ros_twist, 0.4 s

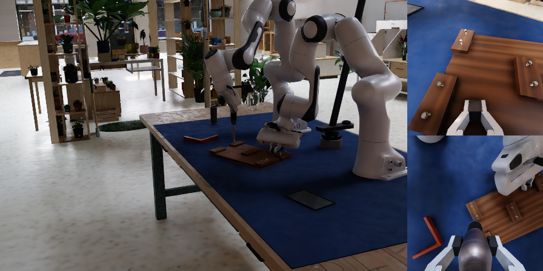R 429 -173 204, -38 -2 -93, 0 100 -2, 34. L 314 14 30, 65 49 -58, 60 -80 0, 0. Camera 1181 1678 610, -30 -92 -26, -95 32 -3

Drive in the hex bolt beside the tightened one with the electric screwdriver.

right_twist: {linear: {x: -0.001, y: -0.001, z: -0.005}, angular: {x: 0.00, y: 0.00, z: 0.00}}
right_gripper: {position: 0.000}
left_twist: {linear: {x: 0.000, y: 0.000, z: 0.000}, angular: {x: 0.00, y: 0.00, z: 0.00}}
left_gripper: {position: 0.000}
